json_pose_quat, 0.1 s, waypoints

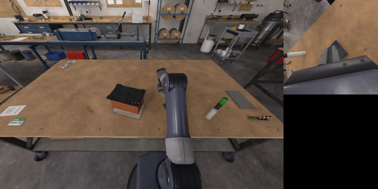R 546 -63 109, -60 -27 -76, 12 90 -41, 12. Base. Head 0 45. Camera 23 153 698, 70 0 -71, 0 -100 0
{"arm": {"position": [0.546, -0.063, 0.109], "rotation": [0.299, -0.122, -0.929, 0.182], "gripper": 0.012}, "base": [0.000, 0.000, 0.000], "head": [-0.001, 0.792]}

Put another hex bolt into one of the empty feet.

{"arm": {"position": [0.554, -0.077, 0.096], "rotation": [0.316, -0.051, -0.935, 0.154]}, "head": [0.002, 0.787]}
